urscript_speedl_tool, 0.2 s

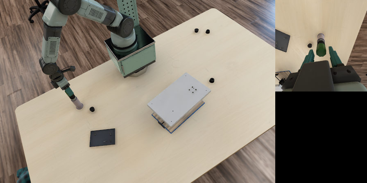R -522 897 639, 0 100 0, -67 0 75, 52. Camera 1084, -11 83 55, 99 13 0

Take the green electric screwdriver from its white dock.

speedl(in_tool([-0.001, 0.000, 0.111, 0.00, -0.01, 0.40]), a=5)
rq_move(114)
